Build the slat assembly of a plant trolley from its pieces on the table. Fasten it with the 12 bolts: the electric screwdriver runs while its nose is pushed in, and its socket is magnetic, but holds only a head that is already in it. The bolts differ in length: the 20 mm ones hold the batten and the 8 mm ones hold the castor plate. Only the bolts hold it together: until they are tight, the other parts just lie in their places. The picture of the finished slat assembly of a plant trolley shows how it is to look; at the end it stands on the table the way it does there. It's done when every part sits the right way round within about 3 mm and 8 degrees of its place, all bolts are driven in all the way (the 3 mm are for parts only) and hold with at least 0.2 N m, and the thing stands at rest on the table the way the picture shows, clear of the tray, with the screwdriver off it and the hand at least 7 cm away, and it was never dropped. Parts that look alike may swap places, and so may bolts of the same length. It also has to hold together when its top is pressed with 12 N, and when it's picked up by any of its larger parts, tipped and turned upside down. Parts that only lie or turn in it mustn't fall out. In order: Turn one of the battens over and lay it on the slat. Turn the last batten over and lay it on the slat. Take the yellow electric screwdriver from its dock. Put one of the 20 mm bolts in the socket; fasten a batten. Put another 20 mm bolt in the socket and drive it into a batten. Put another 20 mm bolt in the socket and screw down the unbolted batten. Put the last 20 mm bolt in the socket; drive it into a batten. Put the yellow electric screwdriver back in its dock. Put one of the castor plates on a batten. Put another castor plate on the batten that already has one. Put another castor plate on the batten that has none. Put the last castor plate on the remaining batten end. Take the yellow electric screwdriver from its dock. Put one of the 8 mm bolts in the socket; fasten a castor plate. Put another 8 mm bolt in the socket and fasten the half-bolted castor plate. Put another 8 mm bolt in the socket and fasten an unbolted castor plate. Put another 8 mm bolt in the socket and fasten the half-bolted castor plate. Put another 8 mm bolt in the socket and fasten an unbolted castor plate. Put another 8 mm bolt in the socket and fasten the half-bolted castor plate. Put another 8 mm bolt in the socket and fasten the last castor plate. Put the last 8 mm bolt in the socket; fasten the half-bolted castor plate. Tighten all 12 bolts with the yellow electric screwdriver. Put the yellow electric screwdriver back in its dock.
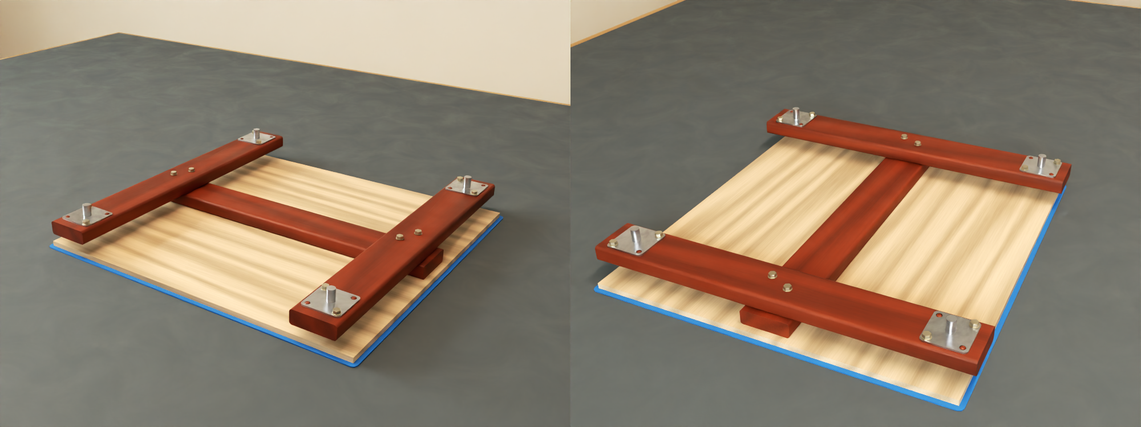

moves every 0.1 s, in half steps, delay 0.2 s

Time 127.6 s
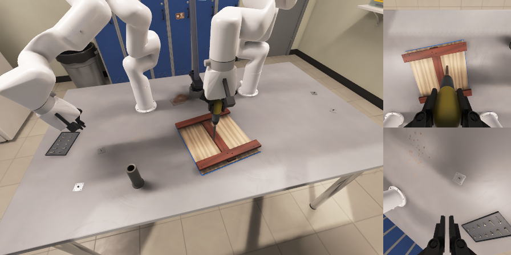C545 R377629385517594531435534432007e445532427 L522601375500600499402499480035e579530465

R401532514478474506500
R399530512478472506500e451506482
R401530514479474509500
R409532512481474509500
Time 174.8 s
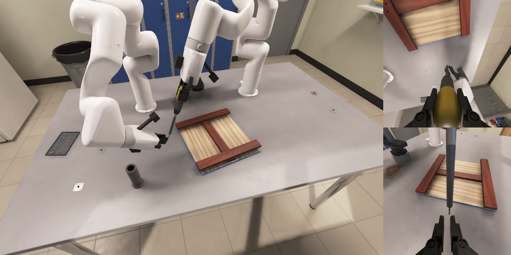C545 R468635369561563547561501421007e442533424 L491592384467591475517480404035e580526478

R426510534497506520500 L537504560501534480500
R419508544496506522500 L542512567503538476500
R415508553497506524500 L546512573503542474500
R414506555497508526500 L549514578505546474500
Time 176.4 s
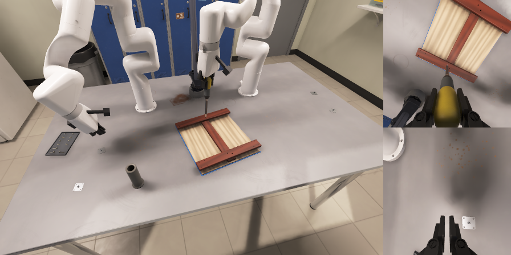C545 R391643390517595526530520407008e423524452 L517606424500600499435500424035e591523499

R394506485489512524500
R395506483489510524500
R394508487487510523500e509512446
R394508485487510523500
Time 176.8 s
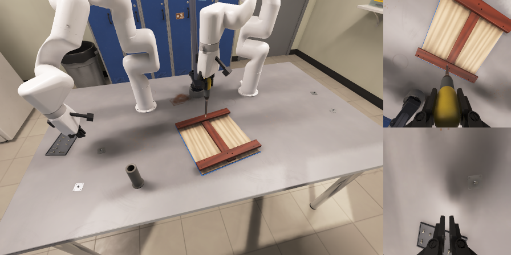C545 R369645388502598517519517403008e423525445 L517606424500600499435499424035e591523499

R394506485487512523500
R396506486486512521500
R399508489486510521500
R408510487486510519500
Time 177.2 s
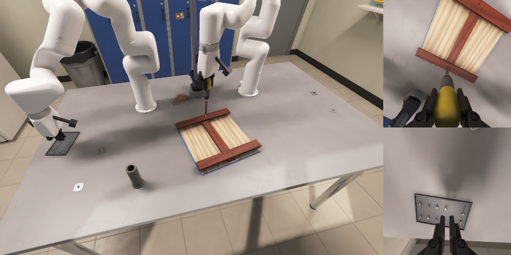C545 R346646385487599509509510401008e424528433 L517606424500600499435499424035e591523499

R429514487488508515500
R447518490491506512500
R469520493
R483516493497500503500
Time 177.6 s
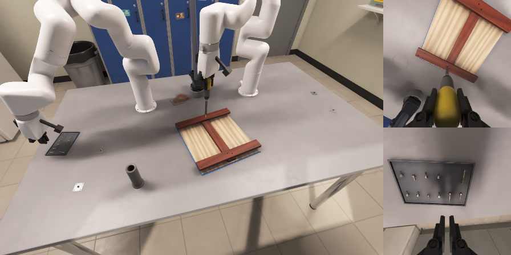C545 R328649383476597502501502400008e419533423 L517606424500600499435499424035e591523499

R492510498
R501508498
hold
hold
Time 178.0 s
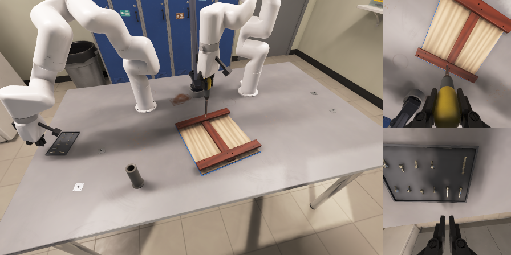C545 R325652382474597501500501400008e416536420 L517606424500600499435500424035e591523499

hold
hold
hold
hold
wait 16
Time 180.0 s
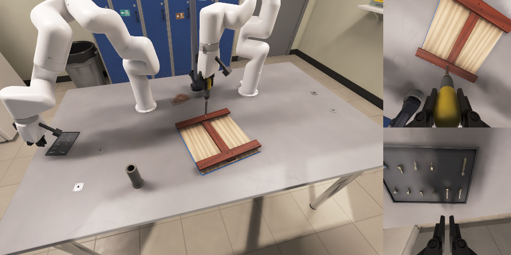C545 R325652382474597500500501400008e416536420 L517606424500600499435500424035e591523499

hold
hold
hold
hold
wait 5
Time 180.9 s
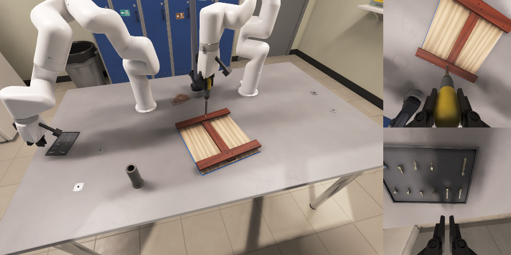C545 R325652382474597500500501400008e416536420 L517606424500600499435500424035e591523499

hold
hold
hold
hold
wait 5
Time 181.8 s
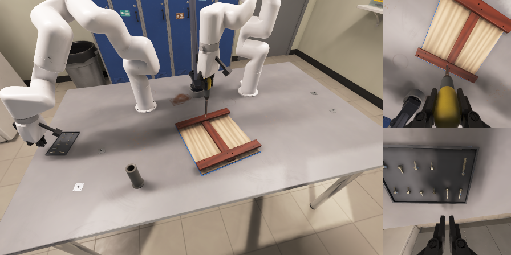C545 R325652382474597500500501400008e416536420 L517606424500600499435500424035e591523499

hold
hold
hold
hold
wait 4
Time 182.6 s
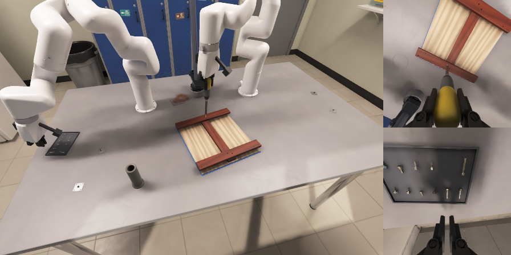C545 R325652382474597500500501400008e416536420 L517606424500600499435500424035e591523499

hold
hold
hold
hold
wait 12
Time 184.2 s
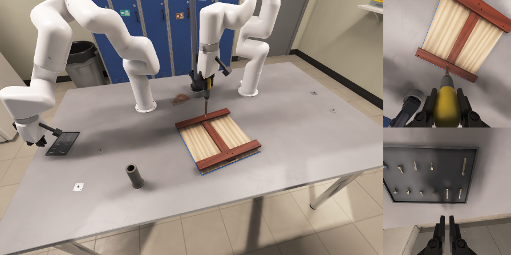C545 R325652382474597500500501400008e416536420 L517606424500600499435500424035e591523499

hold
hold
hold
hold
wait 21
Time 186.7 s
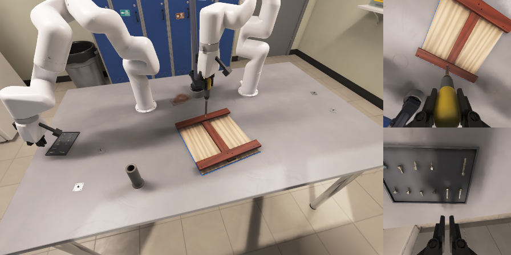C545 R325652382474597500500501400008e416536420 L517606424500600499435500424035e591523499

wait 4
R506502502
R512506501
R523512500 L498500501
R530516498 L497500503
R532518498
R527516501 L499502502
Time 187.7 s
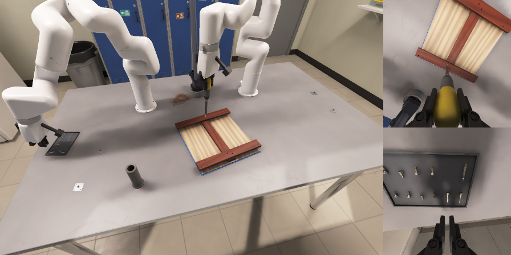C545 R327653382474597500500501400008e417536420 L517606424500600499435499424035e591523499

R518514501 L500504500
R508512500 L500506500
R500510500 L500504500
R500510500
